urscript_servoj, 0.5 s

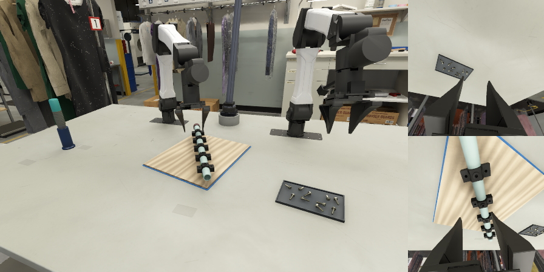R joints 46 11 100 51 96 20, 308 -46 87, 29 14 -95, -43 90 1, 61. L joints -18 -4 103 61 89 -8, 339 397 143, 32 9 -94, -19 98 3, 49. Camera 971 268 381, -84 -35 -41, -37 93 -4
servoj([0.8078, 0.1894, 1.7471, 0.8967, 1.6791, 0.3429]) # right
rq_move(46) # right
servoj([-0.3224, -0.0669, 1.7991, 1.0651, 1.5569, -0.1333]) # left
rq_move(87) # left

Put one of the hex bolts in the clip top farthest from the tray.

servoj([0.4969, 0.0818, 1.8016, 0.9131, 1.6466, 0.2347]) # right
servoj([-0.0928, 0.4818, 1.3088, 1.3029, 1.6142, -0.3414]) # left
rq_move(202) # left
